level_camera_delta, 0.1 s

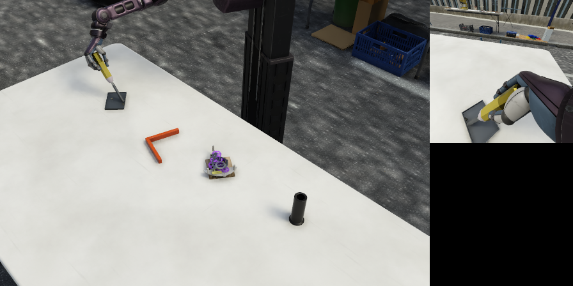R -449 1020 1598, 40 82 -40, -81 10 -58, 21, tips 13 13 104, 20 45 105, 5 47 105, -8 36 47, -18 35 42. Base. Camera 1164, 0 66 75, 100 -1 0

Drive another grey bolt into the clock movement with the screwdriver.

R493511515499515488485t500513498i499496499m500492496r500500500l500499501 B500500500
